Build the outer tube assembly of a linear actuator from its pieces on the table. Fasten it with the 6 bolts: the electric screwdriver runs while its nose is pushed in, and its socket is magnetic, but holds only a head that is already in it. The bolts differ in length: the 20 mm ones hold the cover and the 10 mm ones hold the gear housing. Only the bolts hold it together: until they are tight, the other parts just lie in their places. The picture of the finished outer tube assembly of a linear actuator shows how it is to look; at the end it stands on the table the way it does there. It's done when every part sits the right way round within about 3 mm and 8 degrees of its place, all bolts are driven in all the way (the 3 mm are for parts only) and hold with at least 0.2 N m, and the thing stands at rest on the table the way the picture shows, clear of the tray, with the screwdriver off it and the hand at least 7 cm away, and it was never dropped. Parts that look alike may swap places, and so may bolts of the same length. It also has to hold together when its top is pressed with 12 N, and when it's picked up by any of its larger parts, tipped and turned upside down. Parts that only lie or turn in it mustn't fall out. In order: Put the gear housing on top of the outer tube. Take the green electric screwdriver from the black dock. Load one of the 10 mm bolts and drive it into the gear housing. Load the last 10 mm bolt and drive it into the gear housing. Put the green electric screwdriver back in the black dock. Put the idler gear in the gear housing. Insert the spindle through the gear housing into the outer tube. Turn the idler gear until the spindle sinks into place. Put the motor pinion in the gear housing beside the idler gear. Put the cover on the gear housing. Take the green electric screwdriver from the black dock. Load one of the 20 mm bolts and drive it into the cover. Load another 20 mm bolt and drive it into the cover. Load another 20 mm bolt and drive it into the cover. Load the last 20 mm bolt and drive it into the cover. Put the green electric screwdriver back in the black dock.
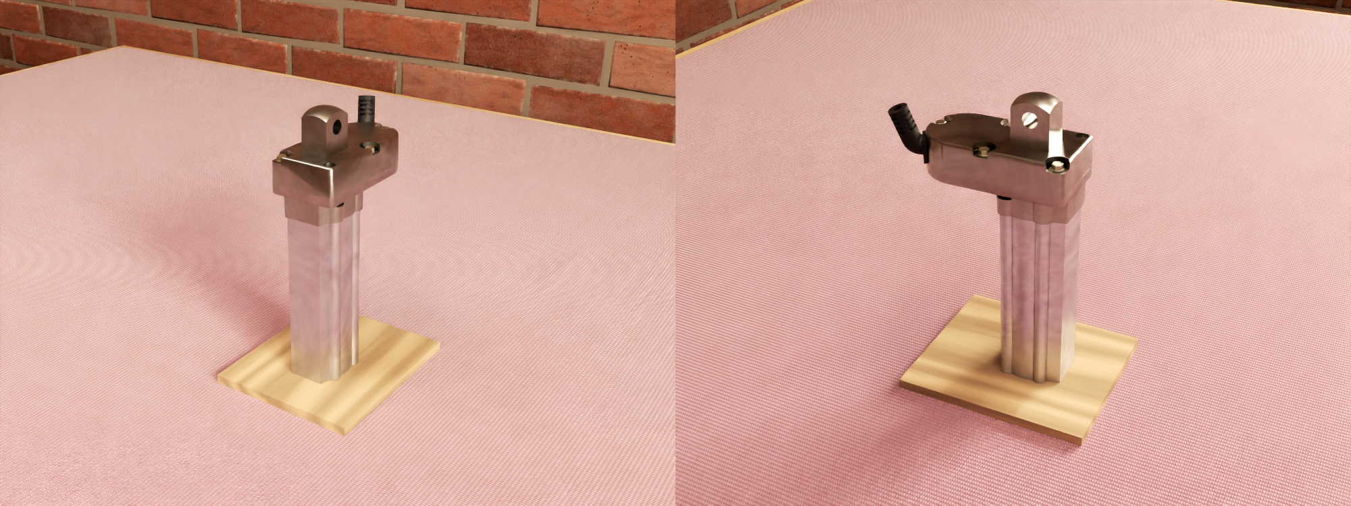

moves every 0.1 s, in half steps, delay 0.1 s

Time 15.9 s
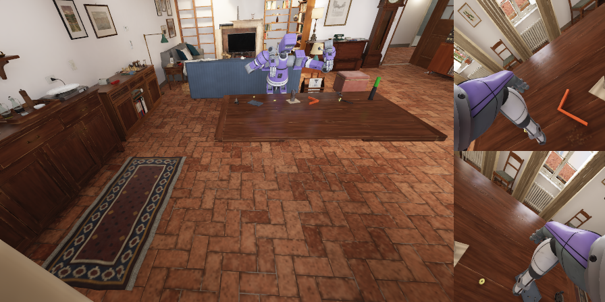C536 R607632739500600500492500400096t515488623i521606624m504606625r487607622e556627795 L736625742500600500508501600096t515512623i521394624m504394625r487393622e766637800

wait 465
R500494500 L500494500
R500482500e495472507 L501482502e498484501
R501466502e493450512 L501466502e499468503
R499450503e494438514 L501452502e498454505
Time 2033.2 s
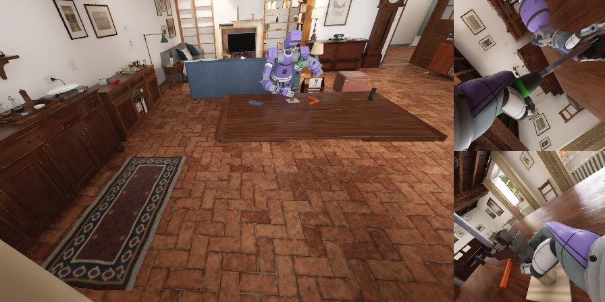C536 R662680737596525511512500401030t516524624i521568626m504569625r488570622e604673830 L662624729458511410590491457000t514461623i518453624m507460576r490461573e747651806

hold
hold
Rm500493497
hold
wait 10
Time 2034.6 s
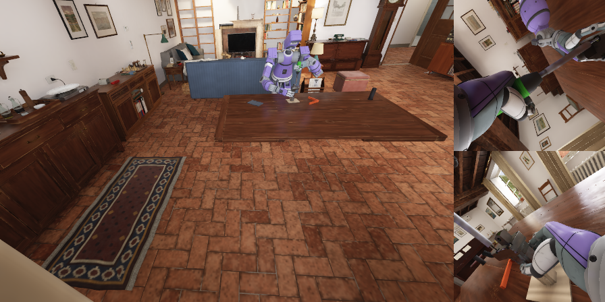C536 R662680737596525511512500401029t516524624i521568626m504569625r488569622e604673830 L662624729458511410590491457000t514461623i518453624m507460576r490461573e747651806

Rt496513497
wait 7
Rt497514497
hold
hold
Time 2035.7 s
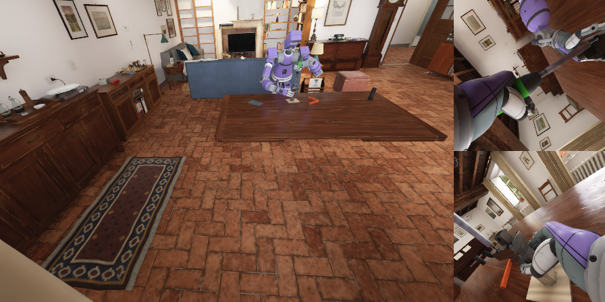C536 R662680737596525511512500401030t516524624i521568625m504569625r488569622e604673830 L662624729458511410590491457000t514461623i518453624m507460576r490461573e747651806

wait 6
Ri499489497
hold
L498498501
hold
L500500500
L500502500
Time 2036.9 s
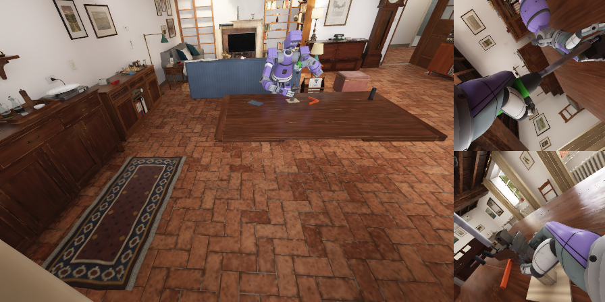C536 R662680737596525511512500401030t516524624i521568625m504569625r488569622e604673830 L662623729458511410590491457000t514461623i518453624m507460576r490461573e747651806

L500504500
hold
L500502500
L500502500
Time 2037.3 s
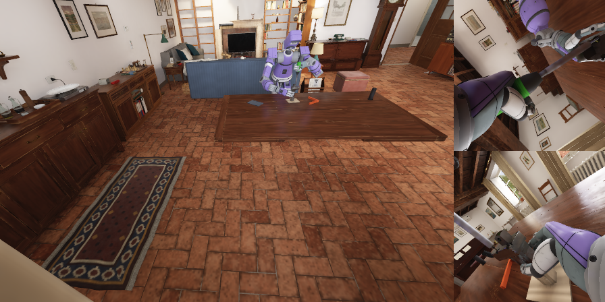C536 R662680737596525511512500401030t516524624i521568625m504569625r488569622e604673830 L662624729458511410590491457000t514461623i518453624m507460576r490461573e747652806

hold
L501502502
L501504502
L500506500
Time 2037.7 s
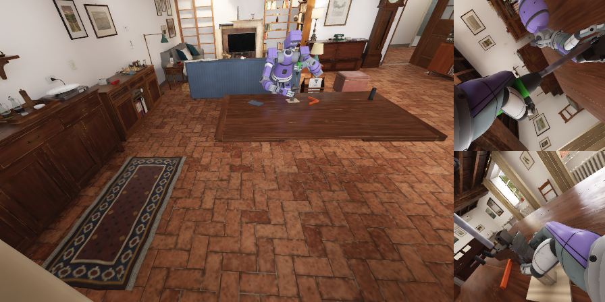C536 R662680737596525511512500401030t515524624i521568625m504569625r488569622e604673830 L662625729458511410590491457000t514461623i518453624m507460576r490461573e747652807

L500506500
L500506500
L500504500
Rt498514496 L500504500
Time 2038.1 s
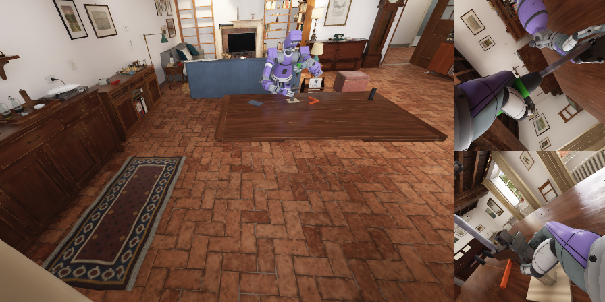C536 R662680737596525511512500401030t515524624i521568625m504569625r488569622e604673830 L662626729458511410590491457000t514461623i518453624m507460576r490461573e747653807

hold
hold
hold
hold
hold
hold
hold
hold
hold
hold
hold
hold
hold
hold
Rr500499500
Lt508474488
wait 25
Rt498513497
hold
hold
hold
hold
hold
hold
L500500500
hold
hold
L502500499
hold
